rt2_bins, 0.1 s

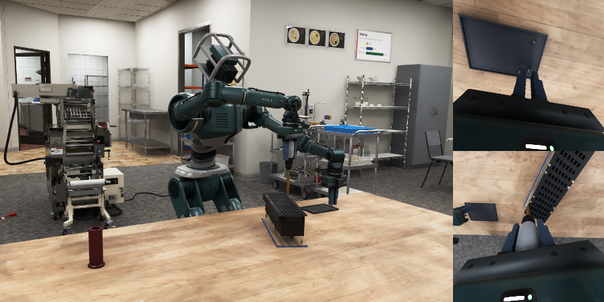R 516 -65 262, 0 -1 -100, 0 -100 1, 35. L 552 225 34, -1 0 -100, 29 96 0, 11. Base. Camera 1454 -1353 502, -70 70 -14, 71 71 2

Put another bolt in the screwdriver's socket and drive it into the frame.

0 128 128 128 128 128 128 255 128 128 128 128 128 128 229 128 128 128
